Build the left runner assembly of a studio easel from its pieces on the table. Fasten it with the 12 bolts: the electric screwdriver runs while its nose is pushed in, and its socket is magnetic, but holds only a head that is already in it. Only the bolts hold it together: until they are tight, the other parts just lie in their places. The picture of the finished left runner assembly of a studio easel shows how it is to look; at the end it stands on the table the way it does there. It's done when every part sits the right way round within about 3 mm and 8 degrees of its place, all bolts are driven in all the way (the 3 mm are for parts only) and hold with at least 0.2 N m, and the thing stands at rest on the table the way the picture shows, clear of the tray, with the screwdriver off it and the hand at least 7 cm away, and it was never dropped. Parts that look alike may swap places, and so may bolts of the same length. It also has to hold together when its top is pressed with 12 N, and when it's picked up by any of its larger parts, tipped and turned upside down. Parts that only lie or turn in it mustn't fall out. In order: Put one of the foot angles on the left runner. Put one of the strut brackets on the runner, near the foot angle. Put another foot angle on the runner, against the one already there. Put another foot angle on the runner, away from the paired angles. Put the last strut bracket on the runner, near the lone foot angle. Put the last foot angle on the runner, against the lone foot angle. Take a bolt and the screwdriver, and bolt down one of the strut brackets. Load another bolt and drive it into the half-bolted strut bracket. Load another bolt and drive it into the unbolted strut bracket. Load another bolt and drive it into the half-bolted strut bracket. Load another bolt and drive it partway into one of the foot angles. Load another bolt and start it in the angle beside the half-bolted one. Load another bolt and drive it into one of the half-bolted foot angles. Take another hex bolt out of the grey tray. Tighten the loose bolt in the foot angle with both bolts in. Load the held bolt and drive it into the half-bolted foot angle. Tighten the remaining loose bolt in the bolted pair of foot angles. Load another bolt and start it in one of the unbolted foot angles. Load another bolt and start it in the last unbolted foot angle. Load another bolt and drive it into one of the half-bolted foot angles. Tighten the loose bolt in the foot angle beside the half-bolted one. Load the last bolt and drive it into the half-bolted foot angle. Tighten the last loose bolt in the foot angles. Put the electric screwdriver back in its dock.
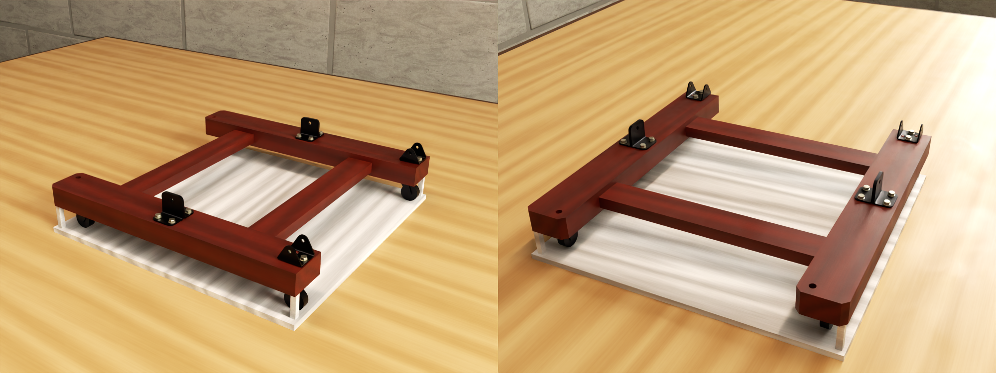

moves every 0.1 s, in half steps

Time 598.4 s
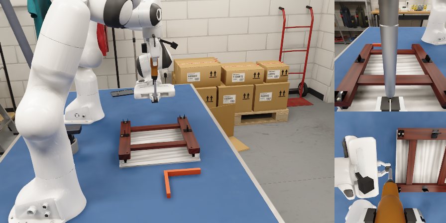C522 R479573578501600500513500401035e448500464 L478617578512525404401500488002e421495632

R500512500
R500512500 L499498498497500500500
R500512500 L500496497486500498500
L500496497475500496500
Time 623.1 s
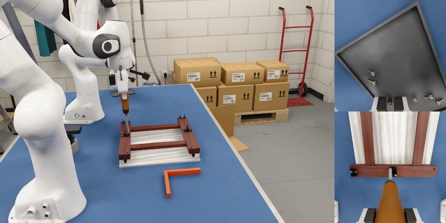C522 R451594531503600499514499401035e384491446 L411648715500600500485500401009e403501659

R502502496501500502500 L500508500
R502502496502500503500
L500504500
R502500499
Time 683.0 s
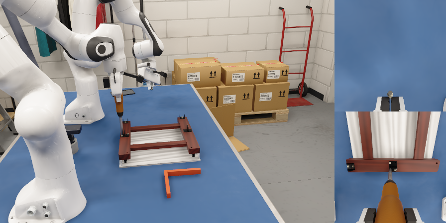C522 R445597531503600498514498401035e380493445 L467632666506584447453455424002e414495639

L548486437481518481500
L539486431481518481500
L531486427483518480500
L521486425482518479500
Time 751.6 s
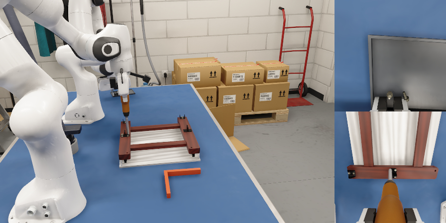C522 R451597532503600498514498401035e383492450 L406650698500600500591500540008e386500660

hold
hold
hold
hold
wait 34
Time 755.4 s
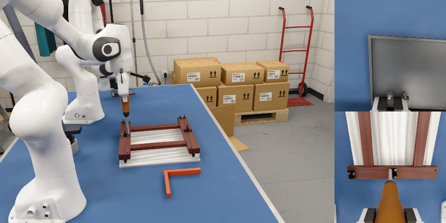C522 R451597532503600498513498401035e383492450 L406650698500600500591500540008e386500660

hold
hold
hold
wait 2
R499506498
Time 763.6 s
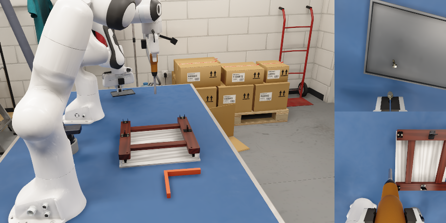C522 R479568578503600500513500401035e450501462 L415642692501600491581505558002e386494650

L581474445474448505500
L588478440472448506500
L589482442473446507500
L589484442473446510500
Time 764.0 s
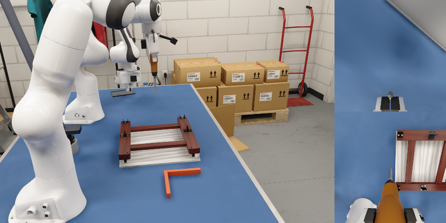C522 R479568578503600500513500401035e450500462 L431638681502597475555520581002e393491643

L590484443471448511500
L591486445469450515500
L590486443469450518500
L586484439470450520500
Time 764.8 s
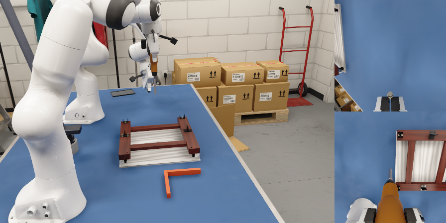C522 R479568578503600500513500401035e450500462 L466630650507579439472561574002e401494647

L533484403468458531500
L525484399468460534500
L518484397467462537500
L517482398469462538500e510502497
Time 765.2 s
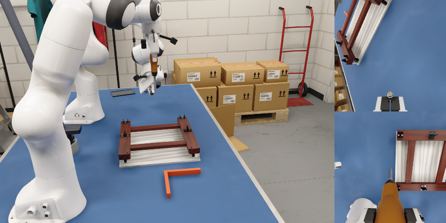C522 R479568578503600500513500401035e450500462 L471626629509565424437563546002e404494644

L515482399467466539500
L516480401468468541500
L516480401466470542500
L516480401468472544500
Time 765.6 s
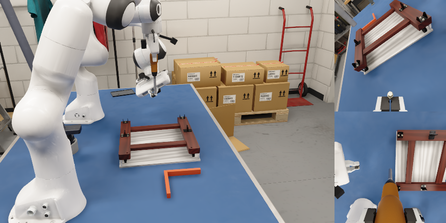C522 R479568578503600500513500401035e450500462 L474622610510551415415549519002e407494644

L516482401466474545500e520520530
L515484399467478547500
L513486403469480545500
L512484412471484541500
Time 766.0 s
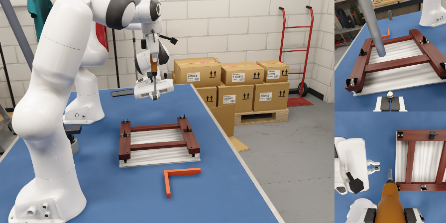C522 R479568578503600500513500401035e450500462 L477618588512534407402518495002e413499650

L508488434478488531500
L506494458485494521500e518522524
L503498480493498510500
hold
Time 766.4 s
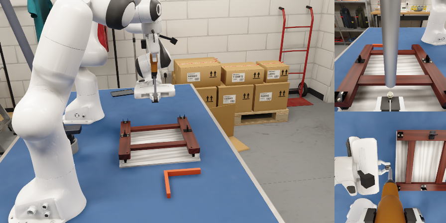C522 R479568578503600500513500401035e450500462 L479616578512524404401500488002e417503654

hold
L500502500
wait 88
R500500500
R500506500
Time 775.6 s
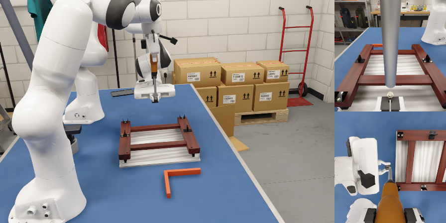C522 R479568578503600500513500401035e450500462 L479617578512524404401500488002e417503655

R499512498
R499514498502500499500
R500514497
R502510499 L500498500
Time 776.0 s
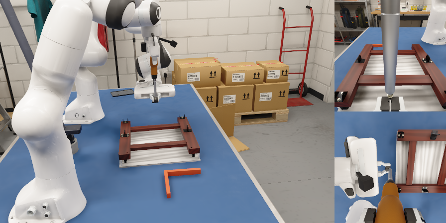C522 R479571578503600501513501401035e450500461 L479617578512524404401500488002e417503655

R500508500
hold
R497502500
R499502498
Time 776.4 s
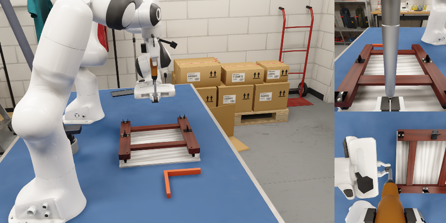C522 R479573578503600501513501401035e450501462 L479617578512525404401500488002e417503654

R500504500
R500506500
R500510500
R499512498
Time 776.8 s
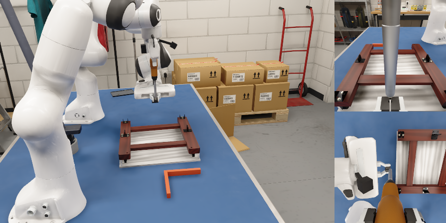C522 R479573578503600501513501401035e450501462 L479617578512525404401500488002e417503654

R499512498
R502510499
R502510499 L499498498497498500500
R502510499 L499496496484498499500
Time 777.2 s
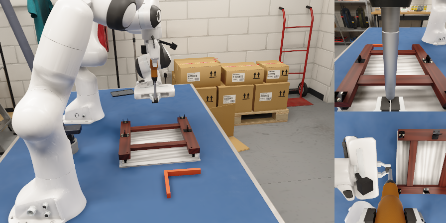C522 R478574578503600501513501401035e451501462 L478617578513523404401500487001e417503655

R500510500 L499496496472500496500
L500496497466500495500
L500496497469500495500
L499496496482500499500
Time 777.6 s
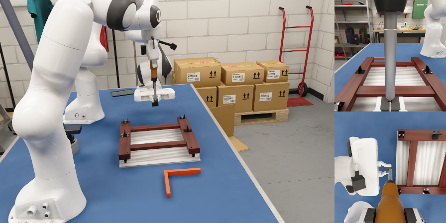C522 R478574578504600501513500401035e451501462 L479617577513503401401501487002e420515667

hold
hold
R500504500
hold
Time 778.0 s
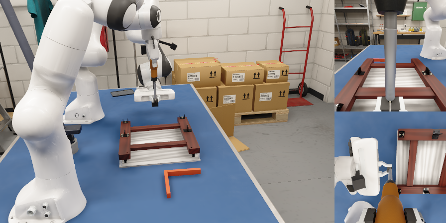C522 R478574578503600501513500401035e451501462 L478616577512501401401500488002e421516668

hold
hold
hold
hold
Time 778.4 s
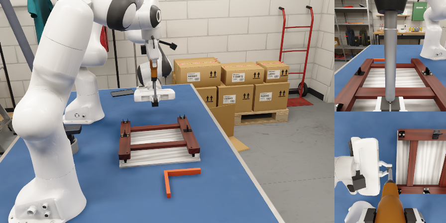C522 R478574578503600501513501401035e451501462 L478616577512501401401500488002e421516668

hold
hold
hold
hold
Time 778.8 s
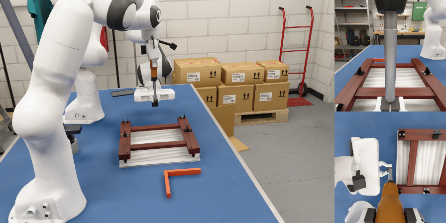C522 R478574578503600501513501401035e451501462 L478616577512501401401500488002e421516668

hold
hold
hold
hold
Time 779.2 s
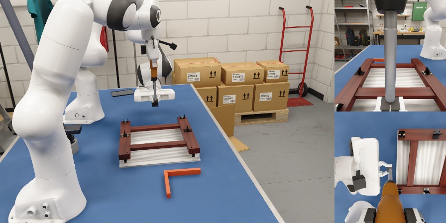C522 R478574578503600501513501401035e451501462 L478616577512501401401500488002e421516668

hold
hold
hold
hold
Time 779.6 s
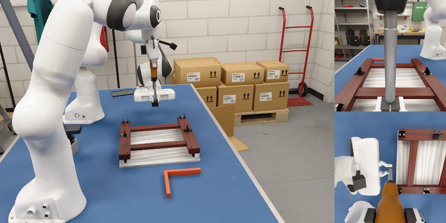C522 R478574578503600501513501401035e451501462 L478616577512501401401500488002e421516668

hold
hold
hold
hold
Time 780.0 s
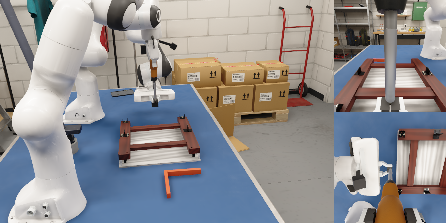C522 R478574578503600501513501401035e451501462 L478616577513501401401500487002e421516668

hold
hold
hold
hold
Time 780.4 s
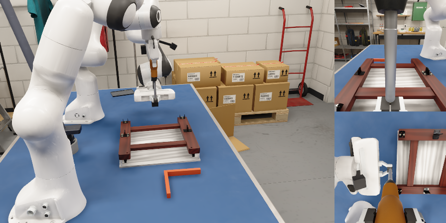C522 R478574578503600501513501401035e451501462 L478616577512501401401500488002e421516668

hold
hold
hold
hold
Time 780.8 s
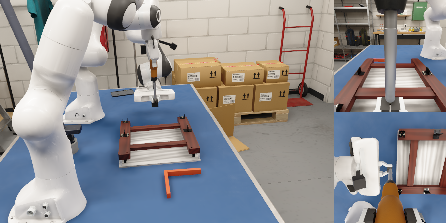C522 R478574578503600501513501401035e451501462 L478616577513501401401500487002e421516668

hold
hold
L500498500499500498514
L500498500499500498510
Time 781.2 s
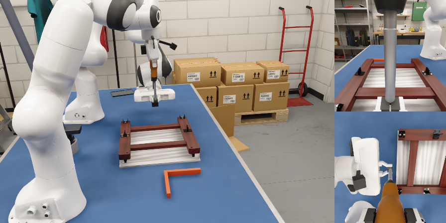C522 R478574578503600501513501401035e451501462 L478617577512500401401501488005e421516668

hold
R500506497
hold
R500492500
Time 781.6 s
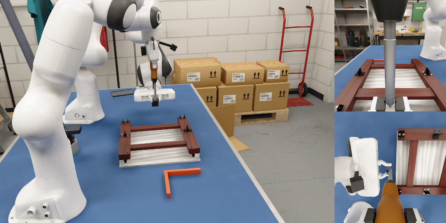C522 R478575578503600501513501401035e451501462 L478616577512500401401501488012e421516668

R500488500
R503484498e502500493 L499502506
R505484494 L498502514501500502500
R516484481 L497502532505500504500
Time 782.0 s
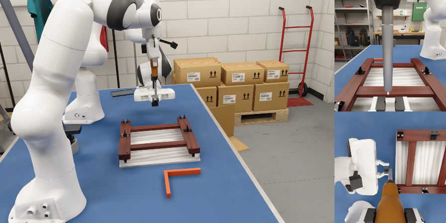C522 R479573577503600501513501401035e451501461 L478616578513500401401500487012e420516668

R528484467 L495502551509500506497
R542492449 L493504572516498511500
R548502440 L494508586522498513506
R550512433 L494512596526500515500
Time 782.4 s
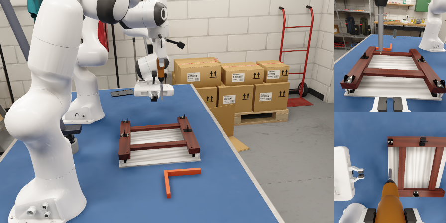C522 R487571568503600501513501401035e448497455 L477617592513512402401495486008e414507662

R553518431498500501500 L494514599526500515500e474464465
R552520429e489488468 L492516600527498517500
R554520428 L492516603527496517500
R554520428 L492514603529496516500
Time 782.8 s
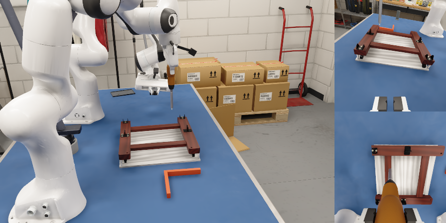C522 R498576552503600501513501401035e444494448 L475621614512533406403486482008e409500654

R552522429 L492516600529494516500
R552528432497502500500 L491516599529494516500
R548532440 L489514603529494516500
R537534455 L487514604529494516500
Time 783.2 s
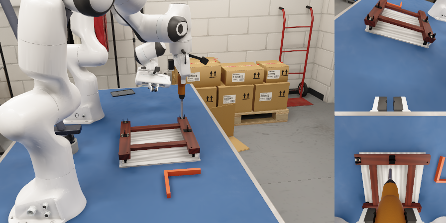C522 R510583537503600500513499401035e443493444 L473624638511555417406478473008e407497650

R521534475 L484516603528494514500e490498500
R508532487 L475516598528492514500
R502530496e521510492 L467518594530492513500
R499522498 L454516586530492513500
